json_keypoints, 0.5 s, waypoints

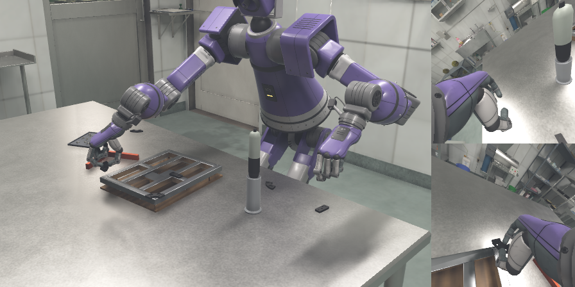R 663 -134 69, 1 3 -100, 82 -57 -1, 5, tips 18 32 107, 19 60 108, 6 45 63, -10 43 56. L 422 480 143, 0 -1 -100, -100 0 0, 16, tips 17 -25 106, 17 -69 107, 7 -43 74, -10 -40 66. Base. Camera 1366 1007 636, -67 -65 -35, -69 72 -1
{"right": {"points": [661.4, -138.0, 189.1, 652.3, -127.2, 69.2, 672.8, -141.6, 69.0], "thumb": [18.1, 32.1, 106.9], "index": [18.5, 59.6, 107.8], "middle": [6.5, 44.7, 62.8], "ring": [-10.0, 43.0, 55.7]}, "left": {"points": [421.8, 480.9, 262.8, 403.6, 479.9, 142.8, 439.5, 480.0, 142.7], "thumb": [17.2, -25.4, 106.4], "index": [17.0, -69.0, 107.3], "middle": [6.6, -43.4, 74.3], "ring": [-10.1, -40.1, 65.9]}, "base": [0.0, 0.0, 0.000]}

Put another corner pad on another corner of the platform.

{"right": {"points": [660.4, -138.5, 162.9, 653.7, -129.0, 43.0, 670.1, -140.4, 42.9], "thumb": [17.2, 37.2, 104.1], "index": [20.0, 52.7, 103.5], "middle": [6.5, 44.8, 62.7], "ring": [-9.9, 42.2, 56.3]}, "left": {"points": [422.0, 481.6, 262.8, 403.8, 479.7, 142.8, 440.7, 480.3, 142.8], "thumb": [17.2, -24.7, 107.2], "index": [17.0, -69.1, 107.3], "middle": [6.6, -43.5, 73.4], "ring": [-10.1, -40.4, 65.7]}, "base": [0.2, 0.2, 0.000]}
